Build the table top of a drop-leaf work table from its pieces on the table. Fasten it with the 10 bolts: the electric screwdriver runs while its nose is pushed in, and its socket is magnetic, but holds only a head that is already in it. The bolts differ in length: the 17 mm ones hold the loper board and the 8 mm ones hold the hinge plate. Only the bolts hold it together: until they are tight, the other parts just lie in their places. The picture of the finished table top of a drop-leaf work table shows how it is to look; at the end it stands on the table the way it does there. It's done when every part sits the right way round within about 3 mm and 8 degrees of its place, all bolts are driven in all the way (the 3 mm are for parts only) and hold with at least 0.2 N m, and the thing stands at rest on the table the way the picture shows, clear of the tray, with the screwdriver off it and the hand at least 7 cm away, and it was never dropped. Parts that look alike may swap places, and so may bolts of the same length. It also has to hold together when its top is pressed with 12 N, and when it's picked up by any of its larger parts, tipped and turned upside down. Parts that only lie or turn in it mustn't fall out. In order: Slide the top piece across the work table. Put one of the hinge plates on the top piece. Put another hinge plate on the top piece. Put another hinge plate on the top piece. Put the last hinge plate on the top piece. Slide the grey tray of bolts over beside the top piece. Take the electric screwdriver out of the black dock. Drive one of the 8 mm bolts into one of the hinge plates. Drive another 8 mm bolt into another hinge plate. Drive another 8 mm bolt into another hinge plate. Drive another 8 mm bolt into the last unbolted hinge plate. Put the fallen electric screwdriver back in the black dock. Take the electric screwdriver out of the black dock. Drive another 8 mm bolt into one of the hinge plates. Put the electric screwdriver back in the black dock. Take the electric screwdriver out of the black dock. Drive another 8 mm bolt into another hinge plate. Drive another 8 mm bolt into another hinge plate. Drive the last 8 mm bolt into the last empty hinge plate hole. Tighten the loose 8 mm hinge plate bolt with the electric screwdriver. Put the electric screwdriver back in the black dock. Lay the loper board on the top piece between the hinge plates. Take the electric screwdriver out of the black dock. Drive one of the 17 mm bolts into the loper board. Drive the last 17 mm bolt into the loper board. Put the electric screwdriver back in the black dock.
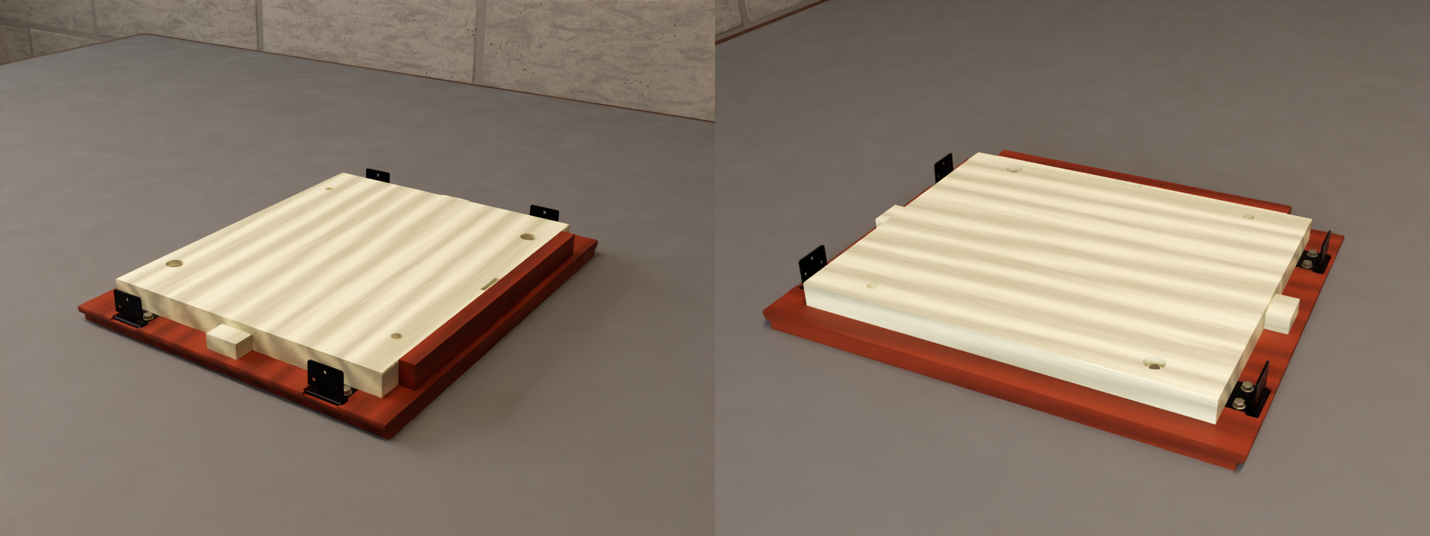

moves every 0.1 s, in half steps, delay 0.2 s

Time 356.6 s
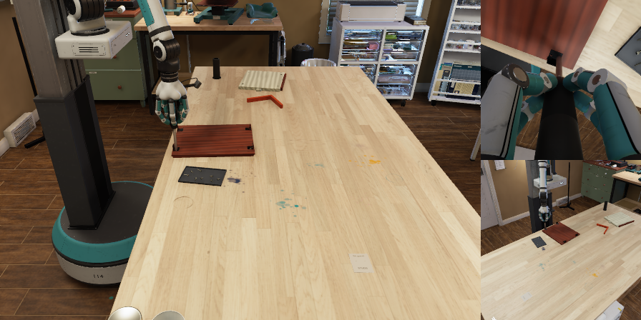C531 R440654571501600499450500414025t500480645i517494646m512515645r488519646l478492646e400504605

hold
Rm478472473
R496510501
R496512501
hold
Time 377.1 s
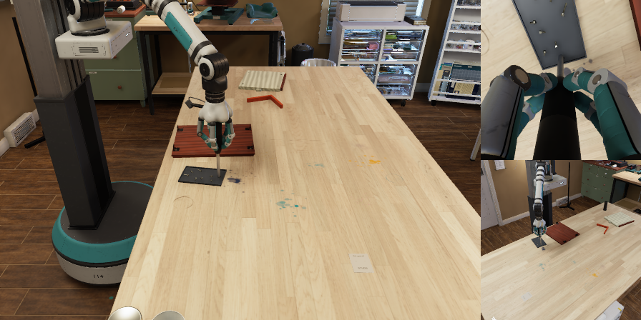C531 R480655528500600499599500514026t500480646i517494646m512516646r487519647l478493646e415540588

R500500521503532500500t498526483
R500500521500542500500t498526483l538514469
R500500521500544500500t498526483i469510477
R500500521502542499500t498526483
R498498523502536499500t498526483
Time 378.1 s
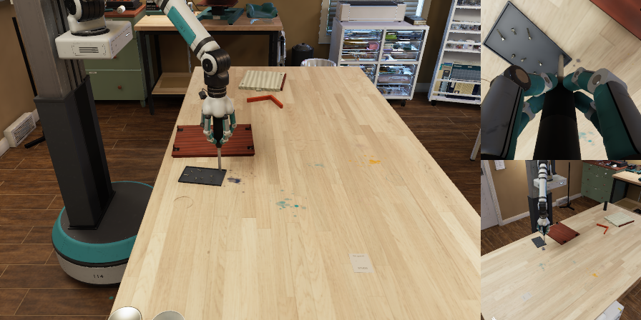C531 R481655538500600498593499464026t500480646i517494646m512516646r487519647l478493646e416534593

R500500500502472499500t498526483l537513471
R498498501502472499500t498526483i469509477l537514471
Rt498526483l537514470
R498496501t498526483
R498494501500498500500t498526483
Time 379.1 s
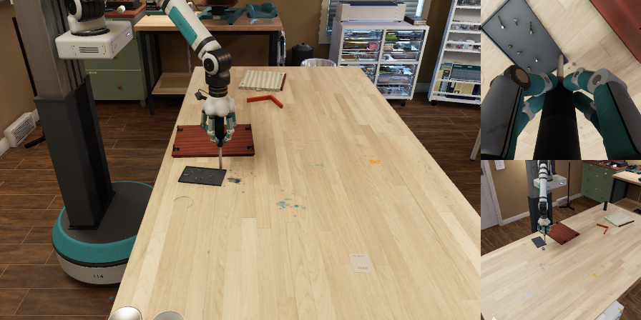C531 R482655539500600499599500484026t500480646i517494646m511516646r486519647l478493646e416534593

Rt498526483
Rt498526483
Rt498526483
Rt498526483l538515469
Rt498526483m478473475
R497494503t498526483
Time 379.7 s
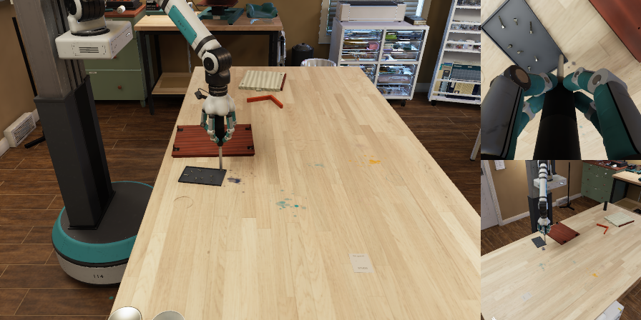C531 R482654539500600499599500484026t500480646i517494646m511516646r486519647l478493646e416534593

R491490502502506496500t498526483
R483482499502514490500t498526483
R469482495506528479500t498526483l538514469
R454488495509540468500t498525483m477474475
R444498493514546464500t498525483
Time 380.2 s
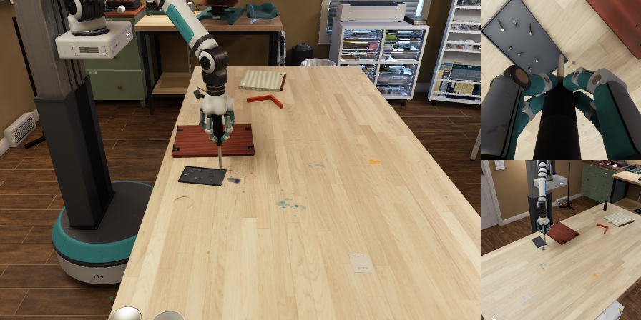C531 R480653538503600500598497479026t500480646i517494646m512516646r487519647l478493646e414531593

R444504493517548464500t498525483l538514468
R448508492518546466500t498526483
R449512494521542469500t498526483
R451516495525542468500t498525483
R449522497531542465500t498525483
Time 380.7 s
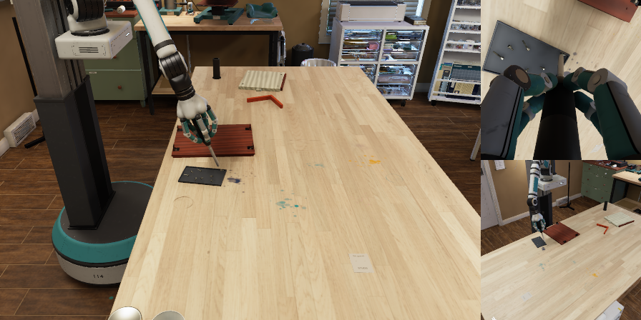C531 R468653537535593505576474440026t500480646i517494646m512516646r486519647l478493646e401520587

R448526495534544463500t498525483r524467468
R449528494538542461500t498525483
R452530494542540463500t498525484l538514469
R455536491545536463500t498525484
R458540494544532462500t498525483
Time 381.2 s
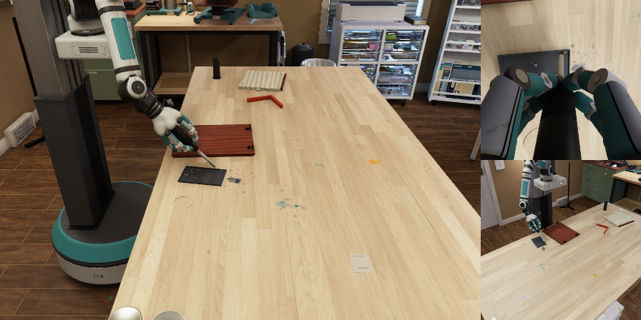C531 R456660535566575509537479409026t500480646i517494646m512516646r487519647l478493646e390526576

R462544499542526463500t498525484
R470542499535518467500t498525483l537514469
R479538500520510474500t498525483
R487528501508504482500t498525483
R494514502t498525484r523467469
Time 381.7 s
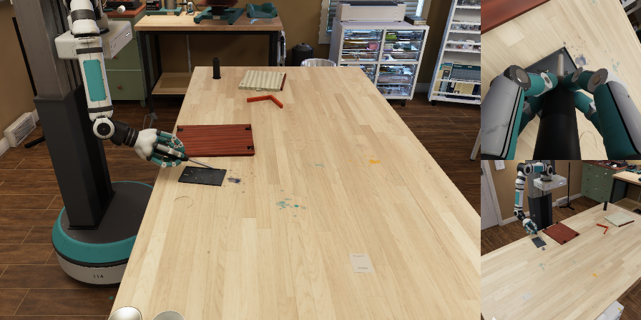C531 R447670533589544512508511401026t500480646i517494646m511516646r487519647l478493646e379548563

Rt498525484
R500496503500500500500t498525484
Rt498525484
Rt498525484
R498498501t498525484
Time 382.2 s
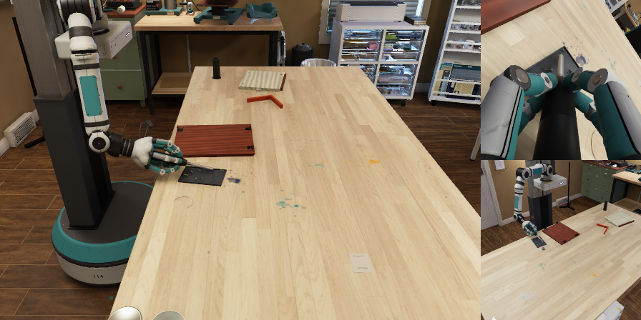C531 R445674533592536512507514401026t500480646i517494646m511516646r487519647l478493646e377556561

Rt498525484i470509478
Rt498525484
Rt498525484
Rt498525484
Rt498525484
Rt498525484
Rt498525484l537515470
Rt498525484m478473476
Rt498525484
Rt498525484m478473475l537515469
Rt498525484
Rt498525484
Rt498525484
Rt498525484
Rt498525484
Rt498525484
R503498503t498525484
R508502503t498525484
R512504505t498525484
R512504508t498525484
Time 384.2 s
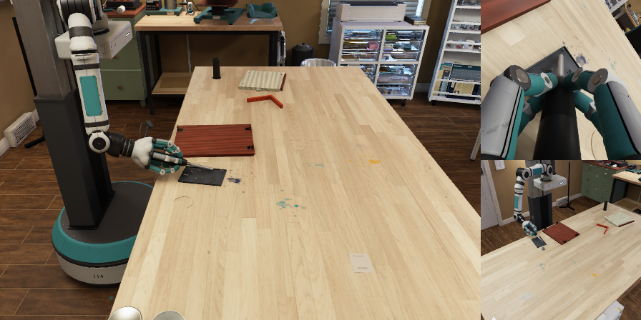C531 R445674533592536512507514401026t500480646i517494646m512516646r487519647l478493646e377556561

R512502508500500500500t498525484
R512500508t498525484r523466468l538515468
R511500506t498525484
R510498505t498525484r523467469
R510498505t498525484
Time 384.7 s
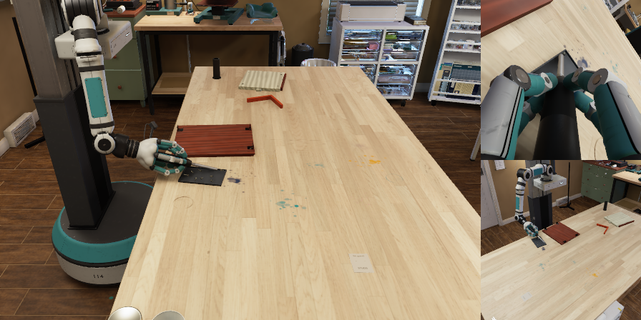C531 R449676535592536512508514401026t500480646i517494646m512516646r487519647l478493646e380558561

R508498503t498525484l537514469
R507498502t498525484
R507498502t498525484
R510498502t498525484l538514468
R510498502t498525484
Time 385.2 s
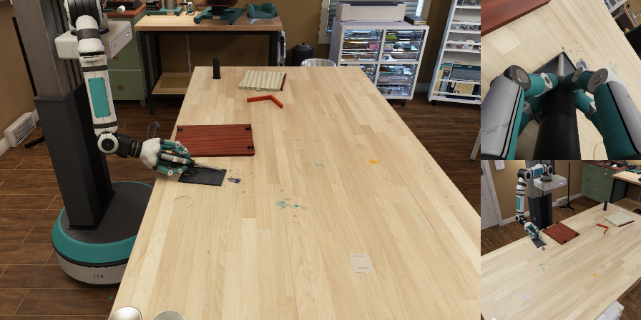C531 R451676535593536512507514401026t500480646i517494646m512516646r487519647l478494646e382558562

R507498502t498525484
R505498503t498525484l537514469
R504498502511502504500t498525484
R504498502535510507500t498525484
R504498502553516509500t498525484
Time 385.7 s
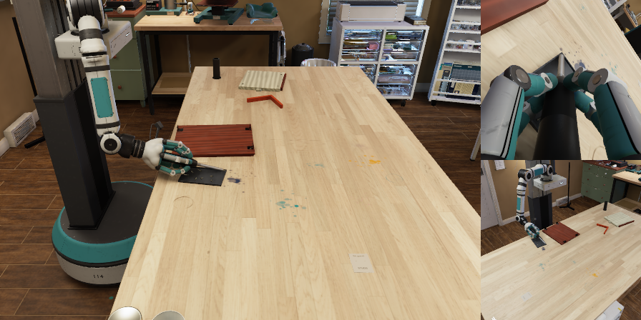C531 R454676534593536512507514401026t500480646i517494646m512516646r487519647l479494646e383558562

R503498503559520510500t498525484l538514468
R503500503560520508500t498525484
R503500503560520508500t498525484
R503500503560520508500t498525484l537514469
R503498503560520508500t498525484
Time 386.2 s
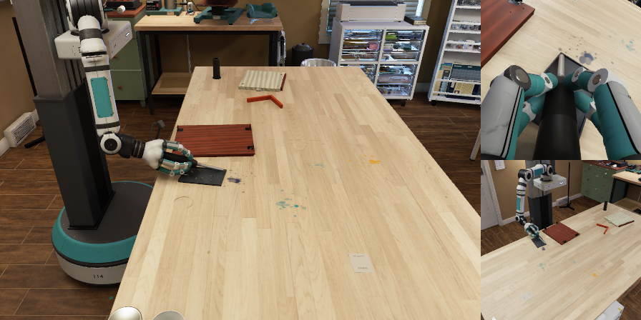C531 R454676534592536513490555417026t500480646i517494646m512516646r487519647l479494646e383559562

R503500503560520508500t498525484l538514468
R504500502559520510500t498525484
R504500502559520510500t498525484r523466468
R503500503560520508500t498525484m477474475l537514469
R503500503560520508500t498525484
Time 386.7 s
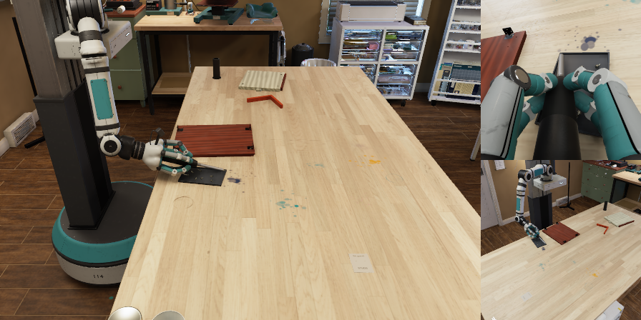C531 R454676533593535514472588462026t500480646i517494646m512516646r487519646l479494646e383560562

R504500505560520508500t498525484l538514468
R504500505560520508500t498525484
R502498506559518510500t498525484r523466467
R501498504559518510500t498525484l537513469
R501500504560520508500t498525484
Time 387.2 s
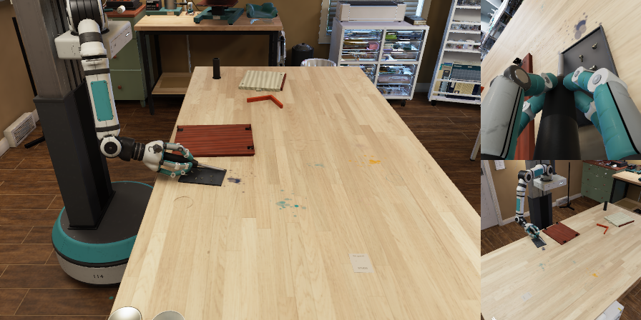C531 R454676533593534514464591521026t500480646i518494646m512516646r487519646l479494646e382561562

R502500506560520508500t498525484r523466468l537514469
R502500506560520508500t498525484
R502500506560520508500t498525484
R502500506560520508500t498525484
R504500505548516506500t498525484
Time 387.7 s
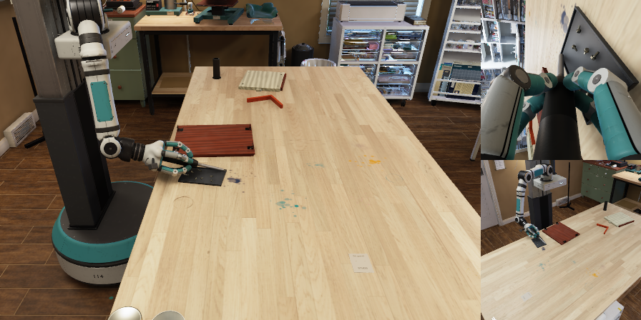C531 R454676533593533514468562571026t500480646i518494646m512516646r487519646l479493646e382562562

R504498505525506505500t498525484l537514470
Rt498525484
R504498505503498500500t498525484r523466467
Rt498525484
Rt498525484l537514469
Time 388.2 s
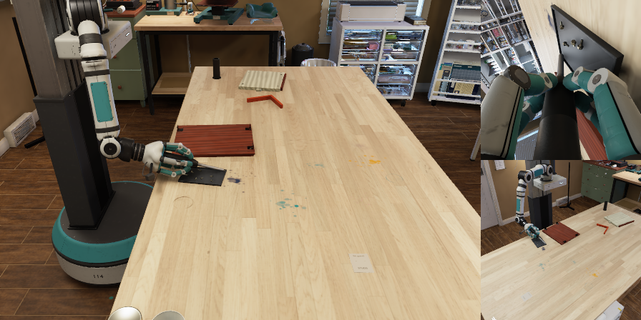C531 R454677533594533513475534591026t500480646i518494646m512516646r487519646l479493646e382562562

Rt498525484r523466468
Rt498525484
R498490501t498525484l537514470
R494482500497496503500t498525484
R495472497485492508500t498525484r522467469
R497464497472488514500t498525484l537514469
R506458500459482520500t498525484
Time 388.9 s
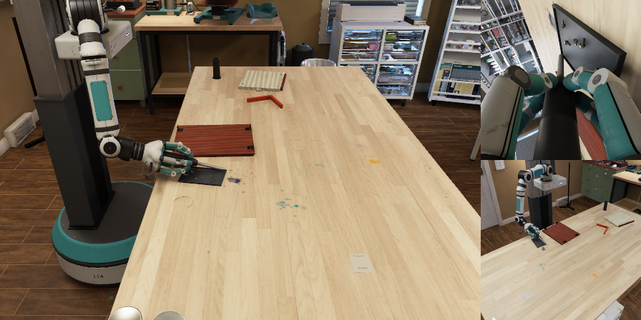C531 R454675533593533514475534591026t500480646i518494646m512516646r487519646l479493646e382560562

R513452502449476526500t498525485
R517450504447470530500t498525485
R519454507448466532500t498525485
R522458507453462531500t498525484
R525458507454460529500t498525484
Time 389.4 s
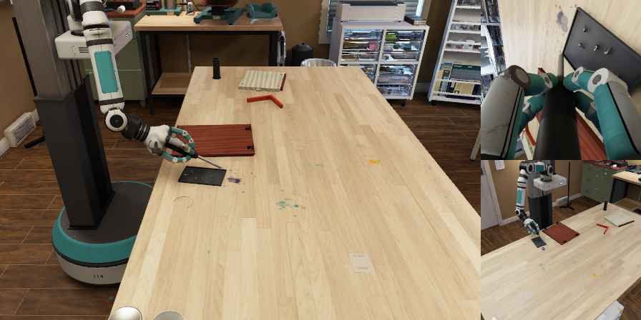C531 R456665533582556513450557565026t500480646i518494646m512516646r487519646l479493646e386539568

R528462505455458531500t498525484l537514470
R531466508460454533500t498525484
R532468509462452533500t498525484
R533468508467450532500t498525484
R535472509471448533500t498525484
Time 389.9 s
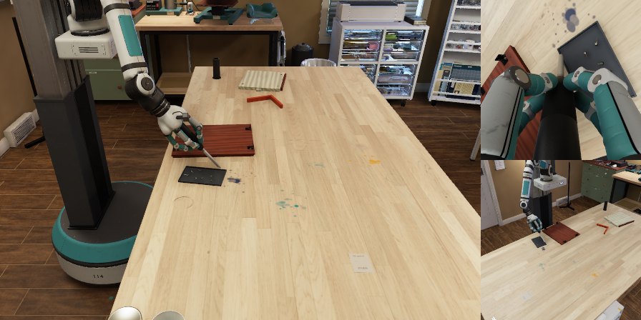C531 R462657534556582510418555512026t500480646i517494646m512516646r487519646l479493646e394524580

R535476507474446534500t498525484
R536480508476444534500t498525484l536514471
R535484509481444536500t498525484
R535488509486448533500t498525484
R531490508491454529500t498525484l536514470
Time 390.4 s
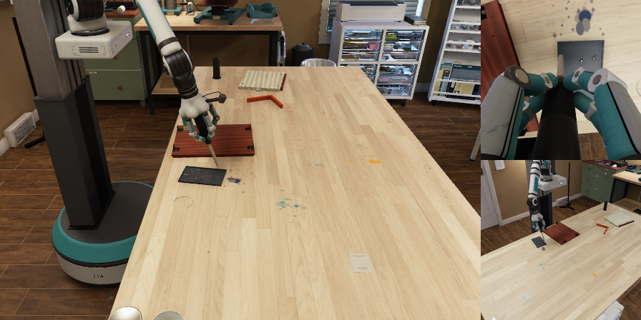C531 R471651536528596506412528462026t500480646i517494646m511516646r487519646l479493646e405522589

R521492506494464524500t498525484
R515494505498476515500t498525484
R507496505498488507500t498525484
Rt498525484
Rt498525484r522466469l536515470
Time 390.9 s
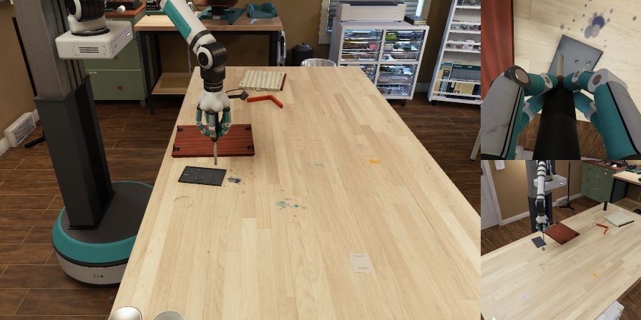C531 R479649537499600502434501425026t500480646i517494646m511516646r487519646l479493646e414531592

Rt498525484
Rt498525484m478473475
Rt498525484
Rt498525484
Rt498525484
Rt498525484
Rt498525484
Rt498525484
Rt498525484i470508478
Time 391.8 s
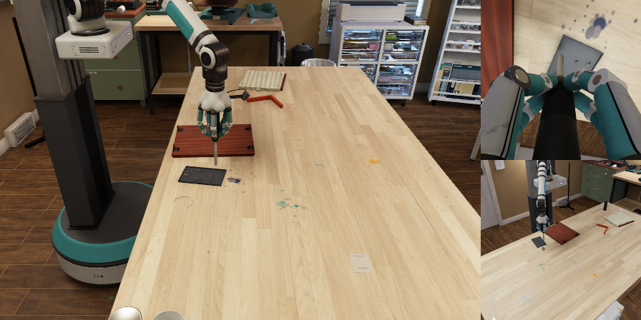C531 R479650537498600501435500424026t500480646i517494646m511516646r487519646l479493646e415532592

Rt498525484
Rt498525484m479473475
Rt498525484l536515471
Rt498525484
Rt498525484l536516470
Rt498525484
Rt498525484
Rt498525484l536515470
Rt498525484
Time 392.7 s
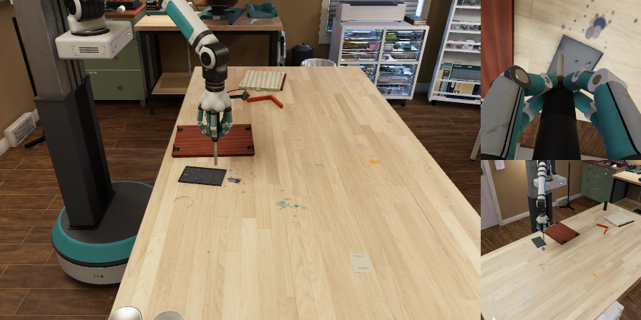C531 R479650537498600501435500424026t500480646i517494646m512516646r487519646l479493646e415532592

Rt497525484
Rt497525484
Rt497525484
R502482511500496500500t497525484
R507466523500490500500t497525484
R514458543500472500500t497525484
R520462565500452500500t497525484
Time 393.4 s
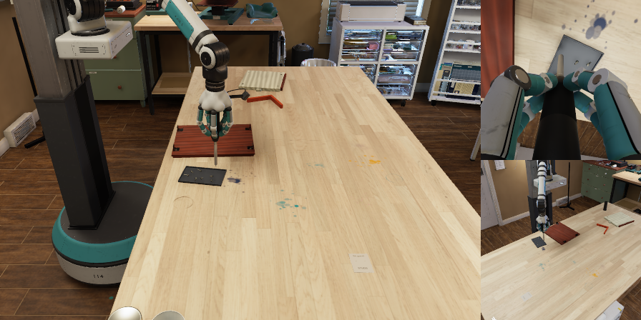C531 R479649538498600501436500423026t500480646i517494646m512516646r487519646l479493646e415531593

R522472574500438497500t497525484
R523484572500432497500t497525484
R522492571502432499500t497525484l536516470
R521496569500432500500t497525484
R522496568500432500500t497525483r521466469
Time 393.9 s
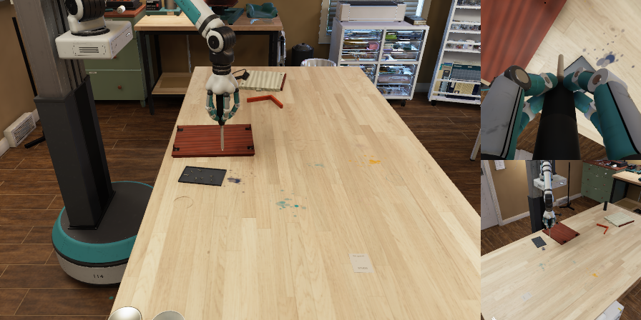C531 R485641554499600500476500403026t500480646i517494646m512516646r487519646l479493646e415522602

R522496568502432499500t497525483
R521496569502432499500t497525483
R524496570499430498500t497525484
R524496570499430498500t497525484
R522494568500432500500t497525484
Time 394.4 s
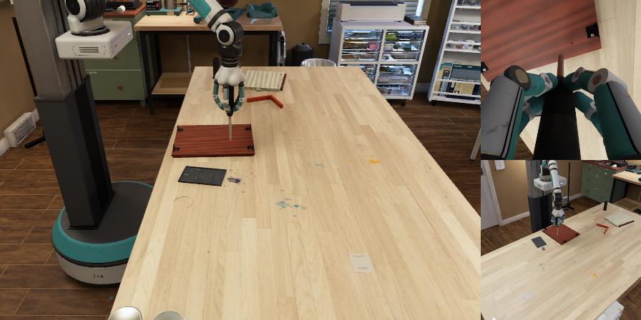C531 R491641572499600500540500408026t500480646i517494646m512516646r487519646l479493646e418518611

R521494567500432500500t497525484
R521496567500432500500t497525484
R521498567500432500500t497525484
R522496565500432500500t497525484
R522496565500430500500t497525484
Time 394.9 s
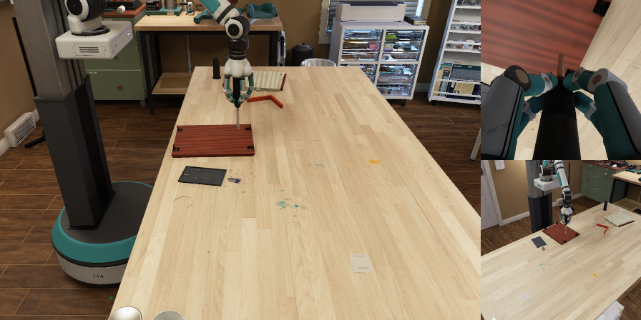C531 R498641591500600499588500452026t500480646i517494646m512516646r487519646l479493646e421517620

R522498568500430500500t497525484
R522500568500434500500t497525484
R521502567499440498500t497525484
R516512552499460498500t497525484
R510520536500482500500t497525484
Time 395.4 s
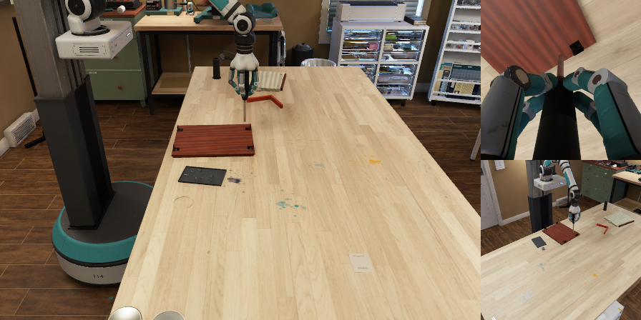C531 R504641608500600498600500509026t500480646i517494646m512516646r487519646l479493646e424517629

R506520519t497525484
R501514504t497525484r521466470
R497508500t497525484
Rt497525484
Rt497525484
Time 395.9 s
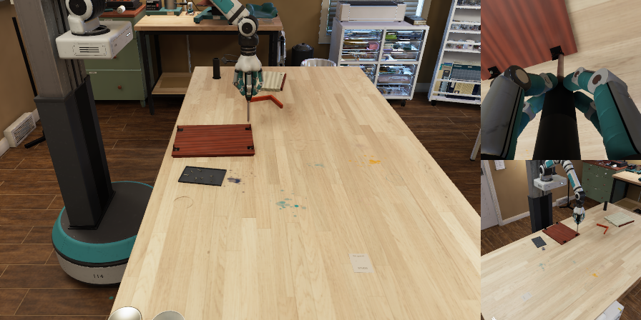C531 R508646618501600498594500533026t500480646i517494646m512516646r487519646l479493646e428521633

R499496498500498500500t497525484
Rt497525484
Rt497525484
Rt497525484
Rt497525484
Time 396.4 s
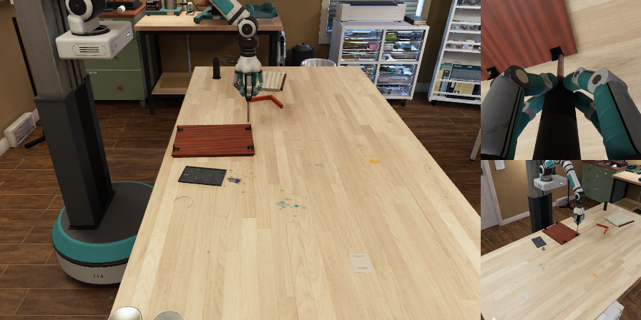C531 R508647618501600498594500534026t500480646i517494646m512516646r487519646l479493646e428521633

Rt497525484
Rt497525484
Rt497525484
Rt497525484
Rt497525484
Rt497525484
Rt497525484
Rt497525484r520465470
Rt497525484
Rt497525484
